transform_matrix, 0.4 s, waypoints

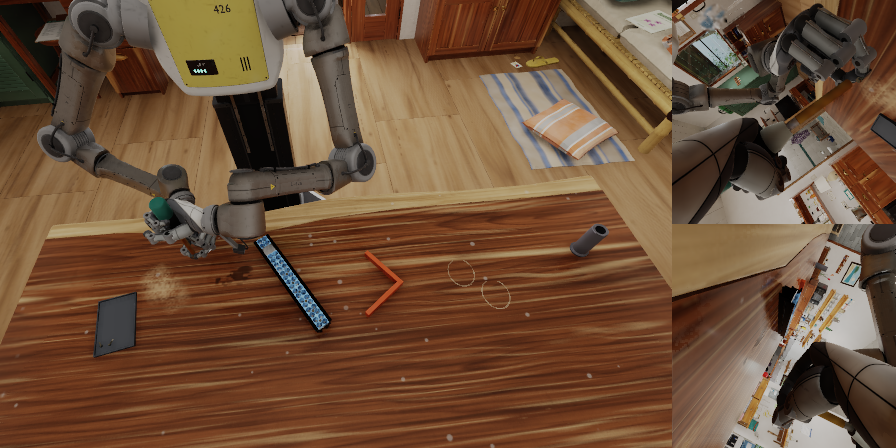R 483 -133 87, 95 -22 -22, 23 97 2, 0, tips 19 45 122, 20 56 123, 7 48 72, -11 45 64. L 517 -183 240, 48 -88 -4, 88 48 4, 0, tips 22 -64 116, 22 -41 73, 6 -40 73, -10 -37 66. Base. Camera 954 203 869, -56 4 -83, 11 99 -2
right matrix: -0.210 0.234 0.949 0.483 0.070 0.972 -0.224 -0.133 -0.975 0.020 -0.221 0.087; gripper: 0.000; thumb: 0.019 0.045 0.122; index: 0.020 0.056 0.123; middle: 0.007 0.048 0.072; ring: -0.011 0.045 0.064
left matrix: 0.016 0.878 0.479 0.517 0.059 0.477 -0.877 -0.183 -0.998 0.043 -0.044 0.240; gripper: 0.000; thumb: 0.022 -0.064 0.116; index: 0.022 -0.041 0.073; middle: 0.006 -0.040 0.073; ring: -0.010 -0.037 0.066
base: 0.000 0.000 0.000

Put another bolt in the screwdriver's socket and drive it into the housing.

right matrix: -0.214 0.237 0.948 0.484 0.074 0.971 -0.226 -0.133 -0.974 0.022 -0.226 0.090; thumb: 0.019 0.049 0.120; index: 0.020 0.054 0.122; middle: 0.007 0.047 0.072; ring: -0.011 0.045 0.063
left matrix: 0.019 0.858 0.514 0.521 0.076 0.511 -0.856 -0.189 -0.997 0.056 -0.055 0.237; thumb: 0.024 -0.070 0.112; index: 0.022 -0.047 0.061; middle: 0.006 -0.050 0.063; ring: -0.011 -0.044 0.059
